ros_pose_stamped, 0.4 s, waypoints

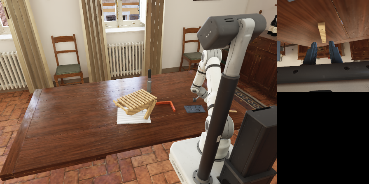R 481 -335 58, -30 -72 -63, 92 -40 1, 26. Base. Camera -505 575 874, 83 -23 -50, -27 -96 0
pose: {position: {x: 0.4814, y: -0.3346, z: 0.0577}, orientation: {x: 0.755, y: 0.495, z: -0.358, w: 0.239}}
gripper: {position: 0.0260}
base: {forward: 0.0000, left: 0.0000, turn_left: 0.000}

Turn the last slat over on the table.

pose: {position: {x: 0.4849, y: -0.3321, z: 0.0183}, orientation: {x: 0.750, y: 0.494, z: -0.367, w: 0.240}}
